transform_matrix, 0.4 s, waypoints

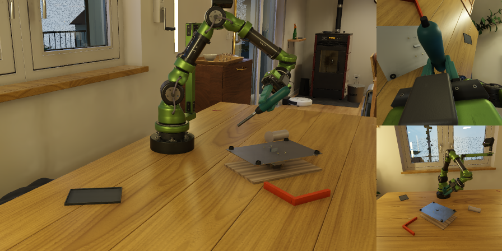R 354 27 961, -10 -80 -60, -58 -45 69, 31. Camera 716 -1305 1244, -43 87 -26, 90 45 1
matrix: 0.812 -0.576 -0.096 0.354 -0.410 -0.446 -0.796 0.027 0.416 0.685 -0.598 0.961; gripper: 0.031

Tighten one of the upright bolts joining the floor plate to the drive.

matrix: 0.612 -0.780 -0.133 0.360 -0.517 -0.266 -0.814 0.012 0.599 0.567 -0.566 0.969; gripper: 0.000
